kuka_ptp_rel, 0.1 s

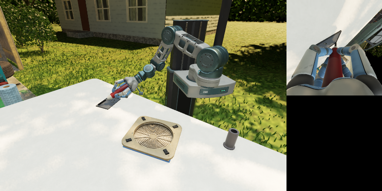R joints 17 132 63 97 -55 -9 -58, -31 -517 68, 13 -86 -48, 1 -49 87, 27, tips 0 -21 156, 24 0 156, 0 25 156, -23 0 157. Torso joints 585. Base. Camera 879 -498 523, -87 15 -47, 17 98 0

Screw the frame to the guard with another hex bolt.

PTP_REL {A1 2.81, A2 -2.00, A3 -0.75, A4 2.24, A5 -0.47, A6 -0.04, A7 9.03}
GRIP(12.2)
